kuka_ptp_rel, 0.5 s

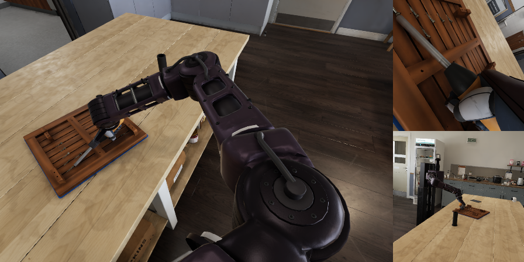R joints 84 42 -105 90 51 -60 53, 574 -203 781, -9 -26 -96, 99 10 -12, 0, tips 29 49 89, 17 30 69, 4 29 69, -7 22 64, -17 25 65. Torso joints 583. Base. Head -51 50. Camera 100 -62 1300, 41 -50 -77, -77 -63 0

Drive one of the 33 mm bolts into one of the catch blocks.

PTP_REL {A1 -0.41, A2 -1.31, A3 0.58, A4 -0.07, A5 -0.16, A6 -0.55, A7 1.11}
